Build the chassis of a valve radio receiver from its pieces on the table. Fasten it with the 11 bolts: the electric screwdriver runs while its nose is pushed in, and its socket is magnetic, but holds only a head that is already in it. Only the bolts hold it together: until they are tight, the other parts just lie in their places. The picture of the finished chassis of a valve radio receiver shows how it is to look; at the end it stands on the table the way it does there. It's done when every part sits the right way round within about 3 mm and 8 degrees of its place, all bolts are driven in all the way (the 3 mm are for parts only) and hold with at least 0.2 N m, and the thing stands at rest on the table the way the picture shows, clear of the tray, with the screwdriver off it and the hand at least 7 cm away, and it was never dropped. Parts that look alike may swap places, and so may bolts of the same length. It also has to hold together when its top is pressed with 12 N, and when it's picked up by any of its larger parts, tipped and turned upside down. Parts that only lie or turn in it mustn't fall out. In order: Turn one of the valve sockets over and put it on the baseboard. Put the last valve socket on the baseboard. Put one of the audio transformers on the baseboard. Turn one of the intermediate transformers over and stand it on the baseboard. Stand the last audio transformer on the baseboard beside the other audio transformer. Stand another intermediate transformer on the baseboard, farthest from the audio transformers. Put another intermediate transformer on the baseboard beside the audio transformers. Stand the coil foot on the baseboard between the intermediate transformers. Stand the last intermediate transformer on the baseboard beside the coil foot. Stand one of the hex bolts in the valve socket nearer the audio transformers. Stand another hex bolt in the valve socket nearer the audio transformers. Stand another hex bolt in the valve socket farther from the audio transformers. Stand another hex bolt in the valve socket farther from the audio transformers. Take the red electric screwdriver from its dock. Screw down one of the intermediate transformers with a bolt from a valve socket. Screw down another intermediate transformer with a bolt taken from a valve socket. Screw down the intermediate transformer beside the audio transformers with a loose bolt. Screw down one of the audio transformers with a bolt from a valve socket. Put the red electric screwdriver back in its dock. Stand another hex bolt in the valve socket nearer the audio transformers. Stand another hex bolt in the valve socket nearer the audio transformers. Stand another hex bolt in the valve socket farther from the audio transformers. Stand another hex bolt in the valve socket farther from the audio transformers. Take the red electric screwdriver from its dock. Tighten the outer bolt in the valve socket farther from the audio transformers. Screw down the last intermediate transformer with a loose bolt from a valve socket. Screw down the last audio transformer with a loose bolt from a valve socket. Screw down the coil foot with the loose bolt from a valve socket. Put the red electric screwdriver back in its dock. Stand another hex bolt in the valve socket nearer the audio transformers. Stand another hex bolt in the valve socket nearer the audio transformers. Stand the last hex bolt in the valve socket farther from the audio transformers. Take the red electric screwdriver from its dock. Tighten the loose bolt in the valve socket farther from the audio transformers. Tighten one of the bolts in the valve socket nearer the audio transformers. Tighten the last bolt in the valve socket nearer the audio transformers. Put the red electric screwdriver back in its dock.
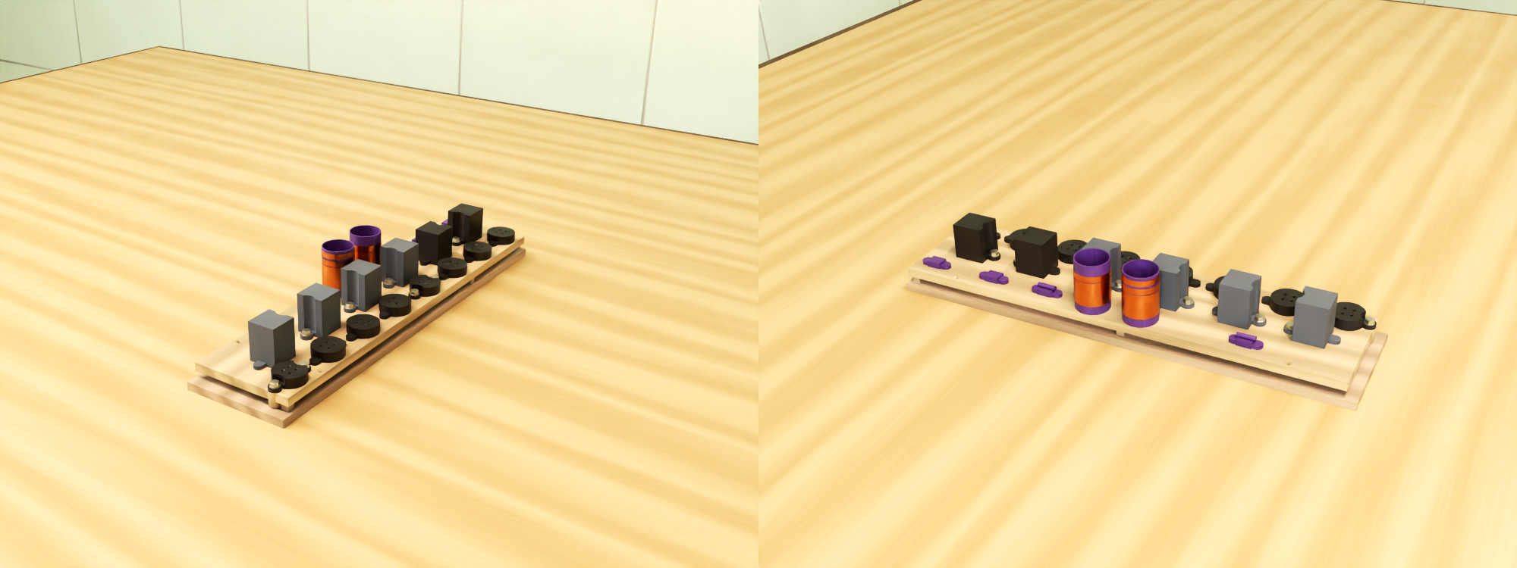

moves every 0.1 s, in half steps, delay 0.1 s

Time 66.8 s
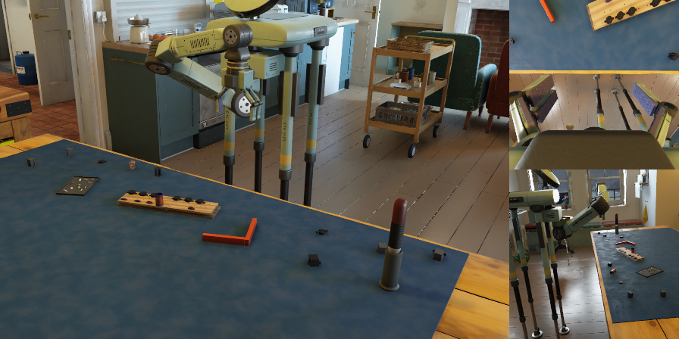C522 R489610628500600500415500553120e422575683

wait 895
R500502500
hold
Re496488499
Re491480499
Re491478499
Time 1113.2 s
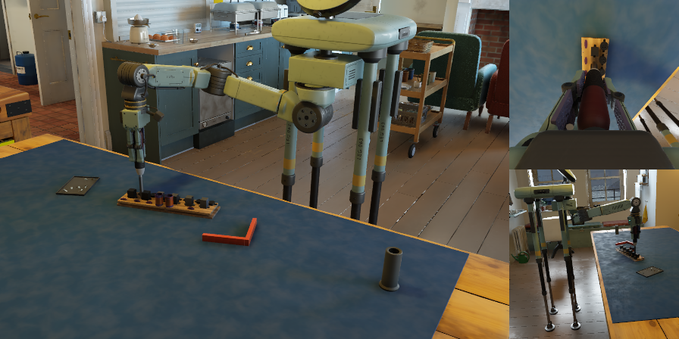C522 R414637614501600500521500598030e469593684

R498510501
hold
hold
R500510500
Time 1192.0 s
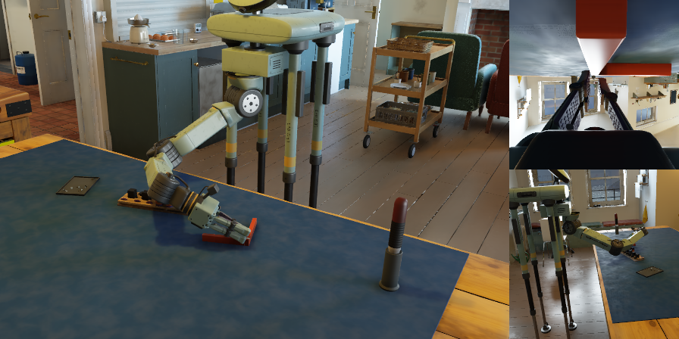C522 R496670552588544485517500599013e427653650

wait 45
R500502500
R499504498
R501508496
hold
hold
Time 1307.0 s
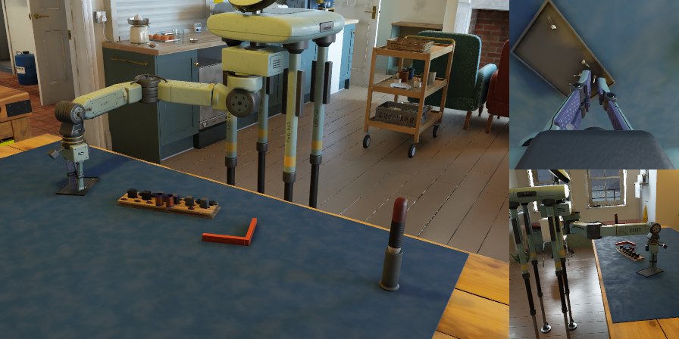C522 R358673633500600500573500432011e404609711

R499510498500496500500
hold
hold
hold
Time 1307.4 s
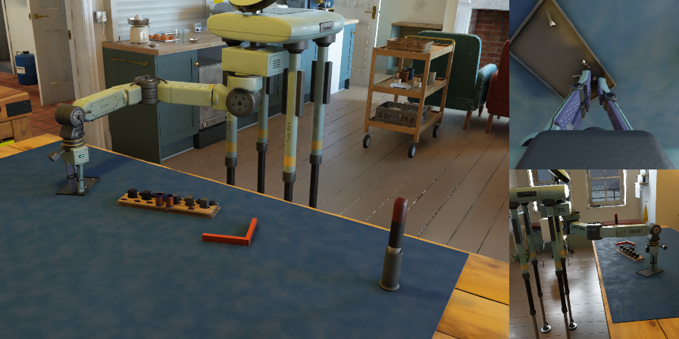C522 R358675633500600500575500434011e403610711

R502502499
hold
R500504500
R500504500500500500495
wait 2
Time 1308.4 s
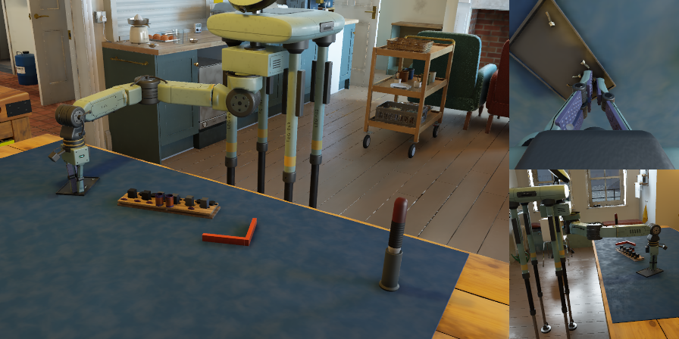C522 R358675633500600500575500434006e403610711

hold
hold
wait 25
R500498500
R502482499
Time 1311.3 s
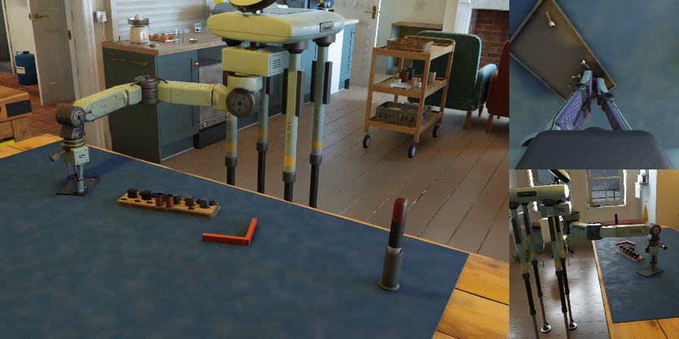C522 R358675633500600500575500434006e404610711

R503460497500498500500
R509436495500496500500
R522432489500490500500e504474499
R549450475500478500500
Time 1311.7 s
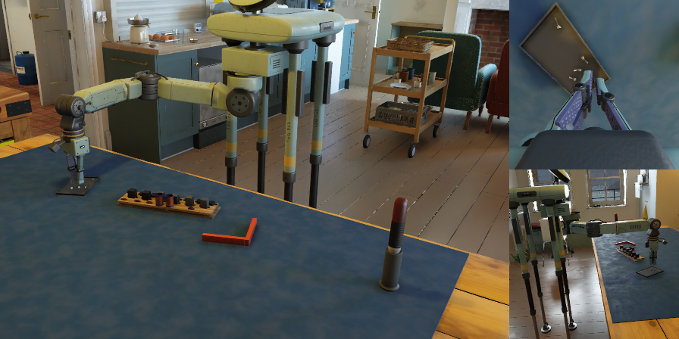C522 R359665632500600500576500436006e404606711

R572476461500466500500
R587492455500462500500
R590502454500462500500
R589502450501460498500
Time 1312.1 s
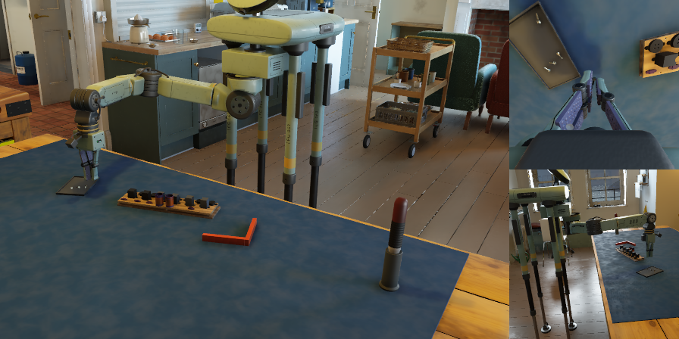C522 R376660623499600500590501456006e404603710

R585500451501460498500
R589500448499460498500
R589500450500462500500
R589498450500460500500
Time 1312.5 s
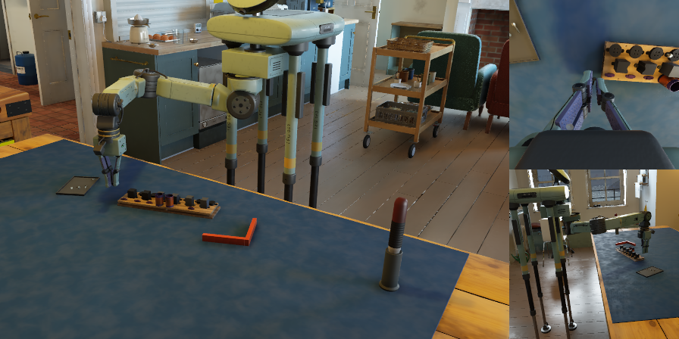C522 R395660612500600500599500485006e404602704

R587498450499460498500
R584498453499462498500
R588498452499462498500
R585502449500462500500
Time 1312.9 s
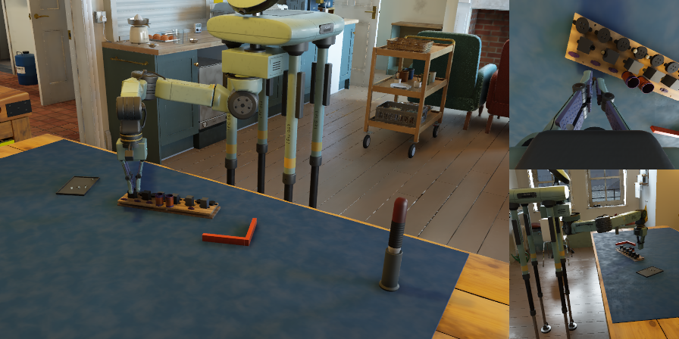C522 R414660602500600500599500515006e404601693

R588504446500460500500
R589504448500460500500e510510430
R587502450499462498500
R589502448499460498500
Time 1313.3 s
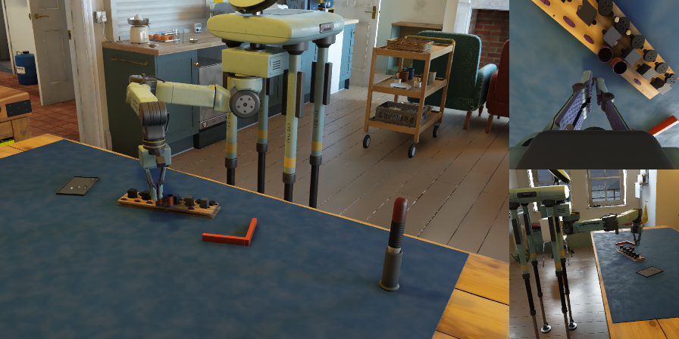C522 R433660590500600500590500544006e406602678

R587504448500460500500
R589502448498460501500
R585502451498460501500
R584498453499460498500
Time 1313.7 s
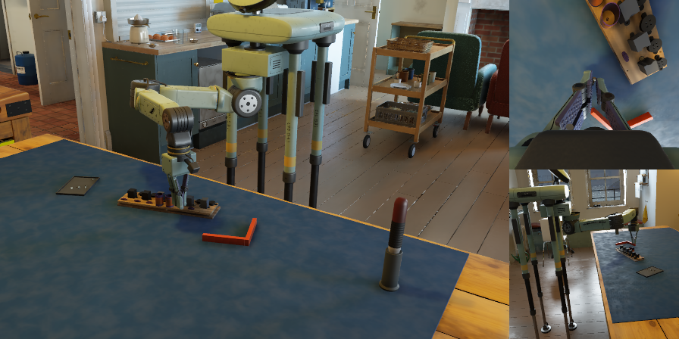C522 R455661578499600500570501571006e413603658

R583494456499462498500
R586494453498462501500
R587498450498462501500
R592498447500460500500
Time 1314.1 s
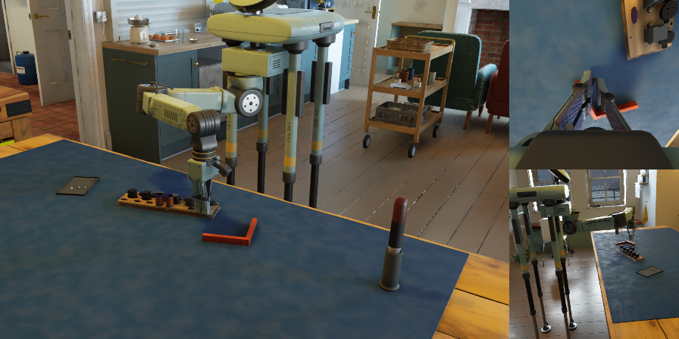C522 R471660569500600500549500587006e420602646

R591498447500462500500
R591500449498462499500
R585502455498462499500
R569506460499468498500
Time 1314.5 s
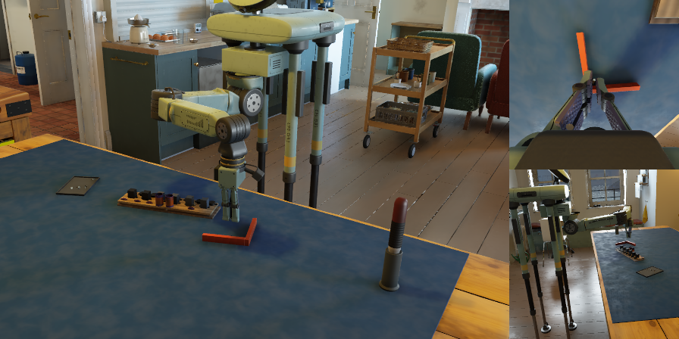C522 R491660557500600500522500598006e434603631

R548514466500476500500
R527530479498486501500
R510540493
R502536499
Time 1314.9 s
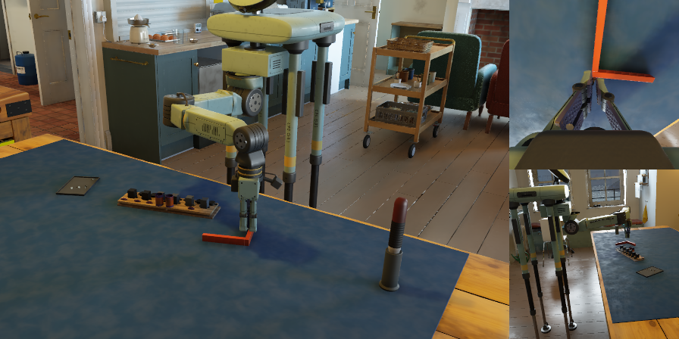C522 R500664551500600500507500600006e445605623

R500528500
R498516499
hold
hold
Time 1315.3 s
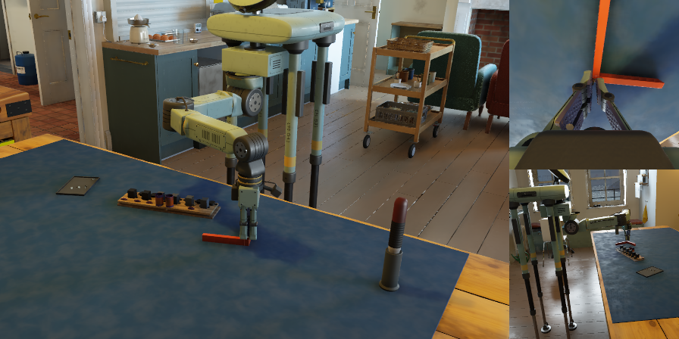C522 R500670551500600500507500600006e444608623

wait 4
R500500500500498500500
hold
hold
hold
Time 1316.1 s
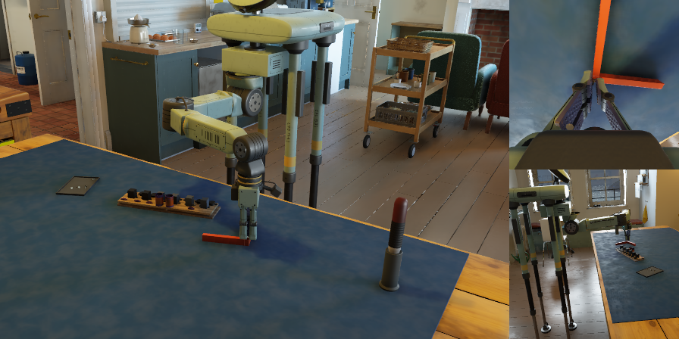C522 R500669551500600500506500600006e444608623

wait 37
R502500501500496500500
R502502501500488500500
R502504501500486500500
R501506504500490500500
R501504502500494500500
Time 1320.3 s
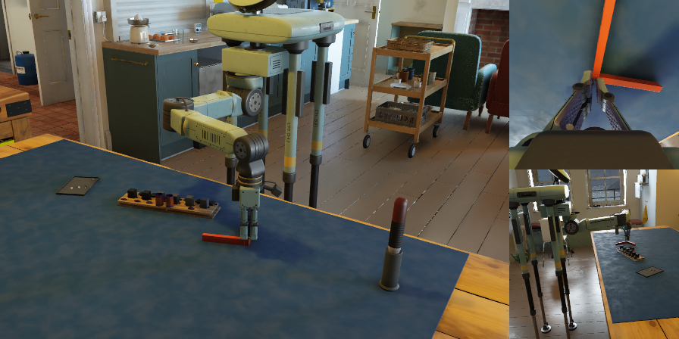C522 R500670552500600500499500600006e444608623

R500502500
hold
R500502500
hold
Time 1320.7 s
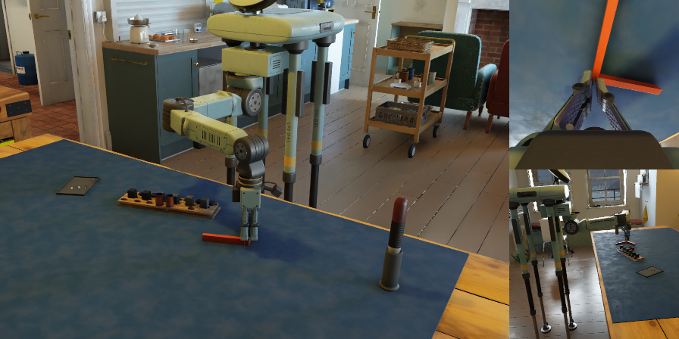C522 R501670552500600500497500600006e444609623

R500502500
R500502500
R500504500
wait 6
R500504500500500500503
R498502501
R498500501499500498507
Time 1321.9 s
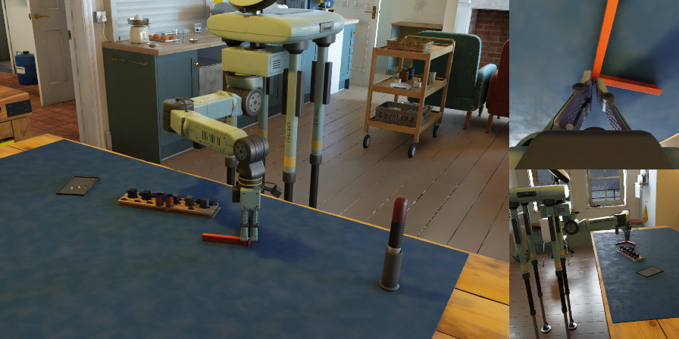C522 R500671552500600500497500600008e444609623

R496496501498502488500e481518512
R496496501496504474500
R494496500495508457500
R494496500494510445500
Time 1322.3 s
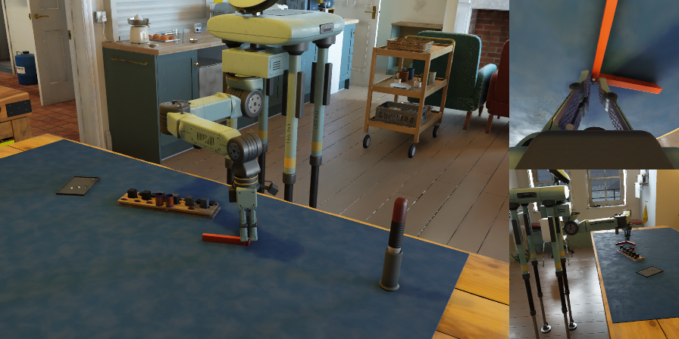C522 R500670552513599497499503600013e437615628

R492498500494510439500
R490498501493510437500
R490500501495510437500
R492502500498508438500
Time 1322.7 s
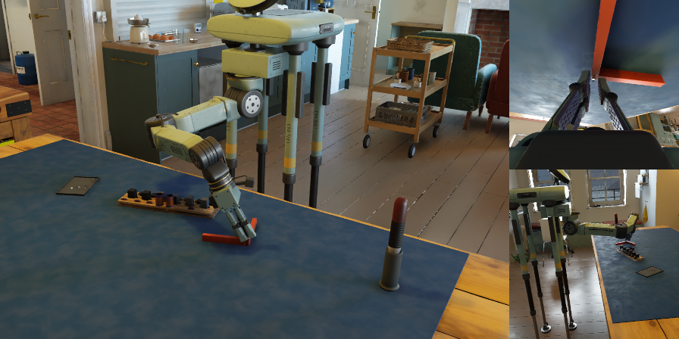C522 R498669552550586492507505600013e428628637

R492504500498508440500
R492504502500506444500
R494502500499504454500
R498502499499502471500
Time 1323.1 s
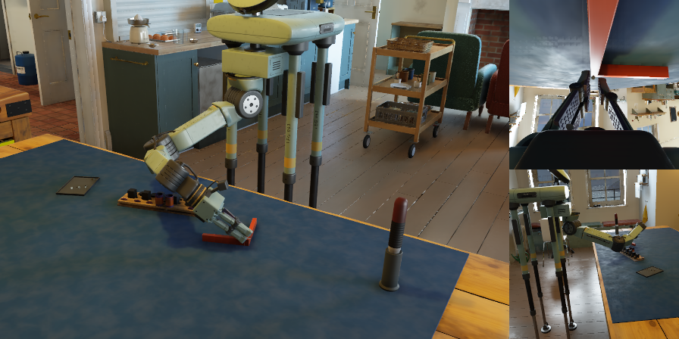C522 R496670552584552486515501599013e427652649

R500502500500502485500
hold
hold
hold
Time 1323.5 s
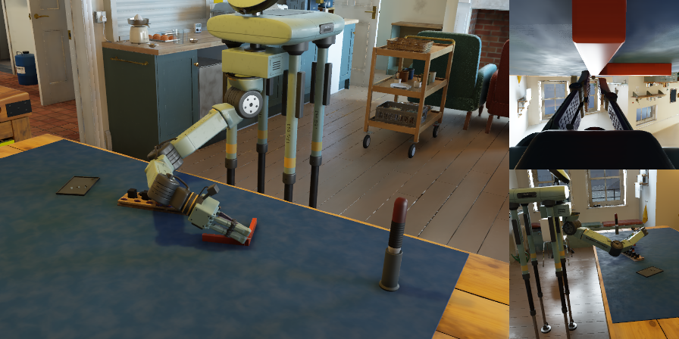C522 R496670552589543485517500599013e428655650

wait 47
R500502500
R499504498
R499504498
hold
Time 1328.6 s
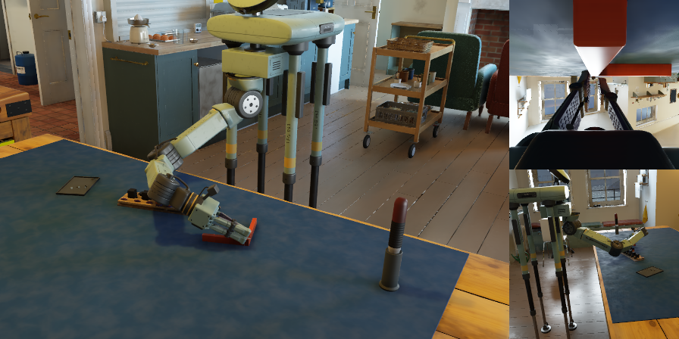C522 R496670552589544485516500599013e428655650

R500502500
R500502500500500500493
hold
hold
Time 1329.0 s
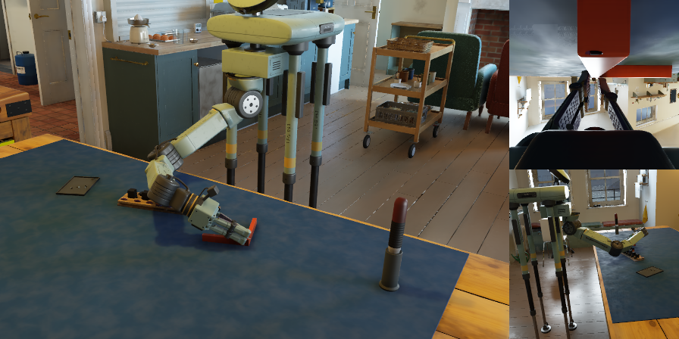C522 R496671552589544485516500599013e428655650

hold
hold
R501500502500500500497
hold
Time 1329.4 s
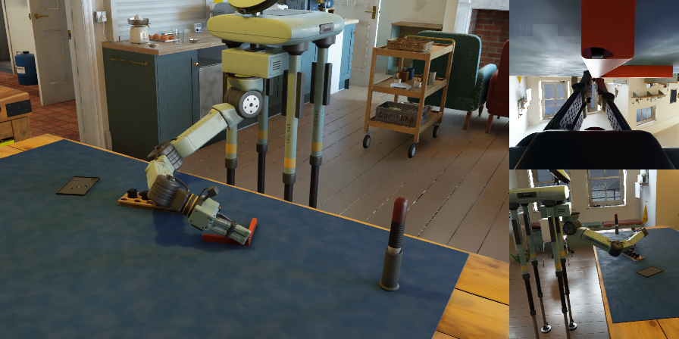C522 R496671552589544485517500599007e428655650

hold
hold
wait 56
R501498502
R501484502
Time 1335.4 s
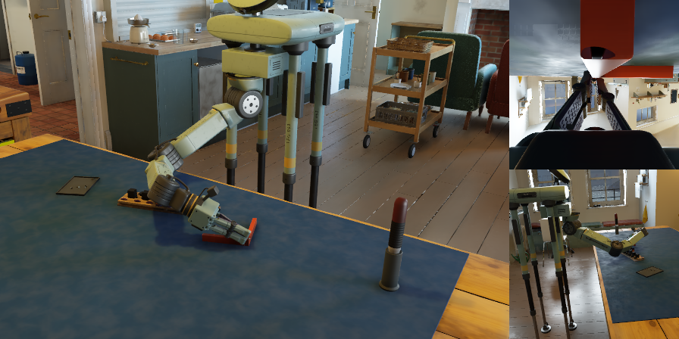C522 R496671552589544485517500599006e428656650

R501466502
R497440505497496503500
R493426511490494509500
R485444532473484523500
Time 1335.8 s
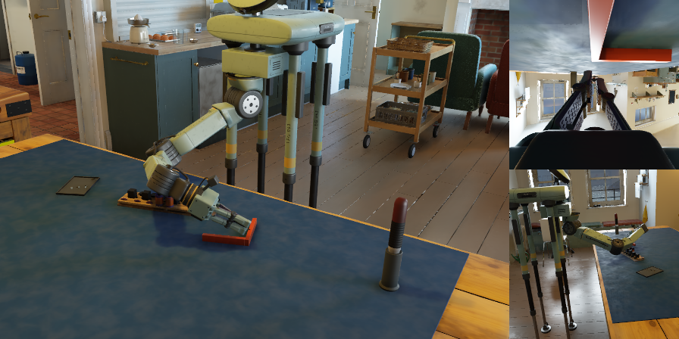C522 R496662553588545485515502599006e427652649

R475472556457474536500
R472492565450466542500
R468498566449460545500
R468500566451456546500
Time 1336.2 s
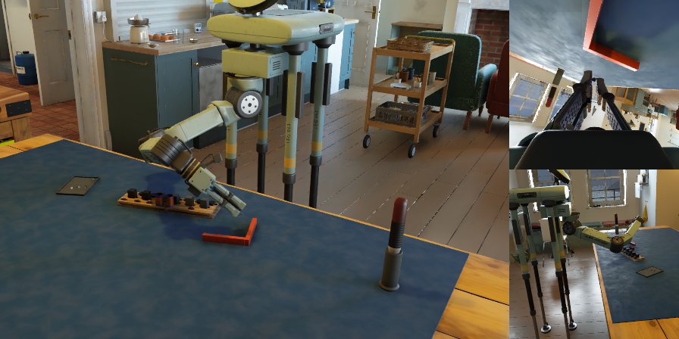C522 R490656564576563485490535593006e420645655

R468502566457452544500
R468502566460448546500
R465502565462446547500
R464502567466444546500
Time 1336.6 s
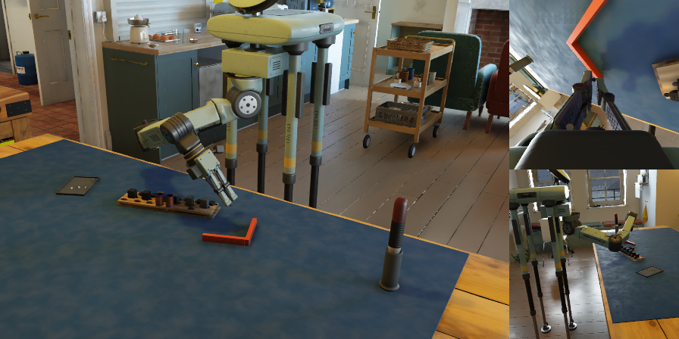C522 R483656579557581484445551566006e413639664

R462502568470442547500
R462502568477440547500
R464500567481438546500
R465498565484438545500
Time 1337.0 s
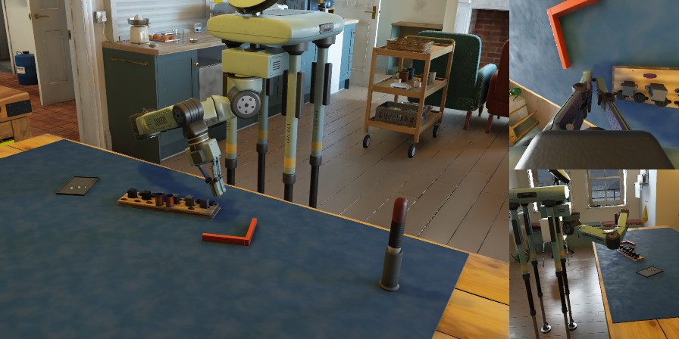C522 R475656593532593485409535524006e408632672

R465500563488440543500
R469506556493446538500
R476516543497458530500e492468528
R485530526500474519500e493466525
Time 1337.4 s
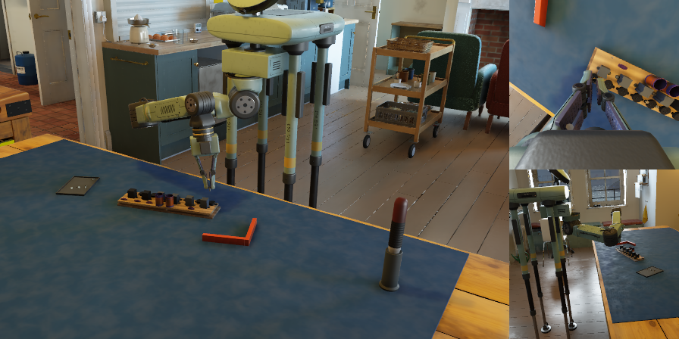C522 R468657606509598485402506481006e405625679

R493542512502488508500
R499546504
R501540502500500500500
R500522500
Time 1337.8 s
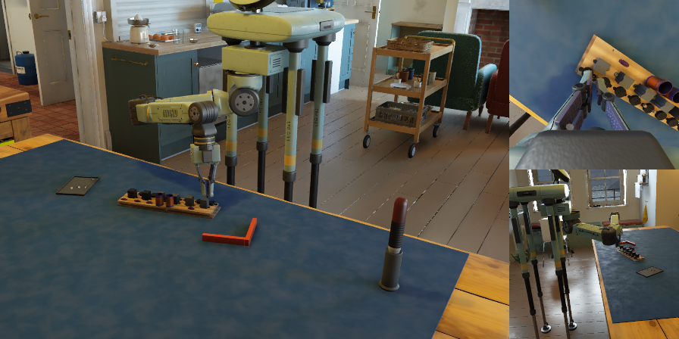C522 R467666609504599486404500472006e404622683

R500506500
R500500500
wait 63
R500502500
R500504500
R500506500
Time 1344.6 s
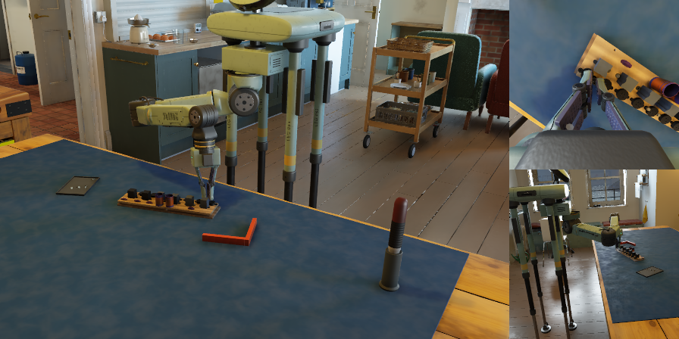C522 R467668609504599486404500472006e404624684

hold
R501502502
R501502502
R501502502
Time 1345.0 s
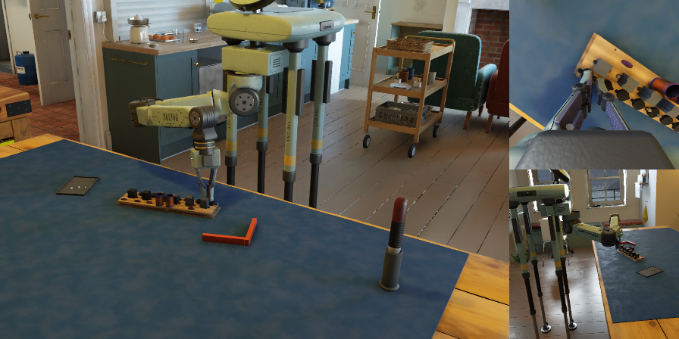C522 R467669609504599486404500472006e404624684

R501502502
hold
R500502500
hold
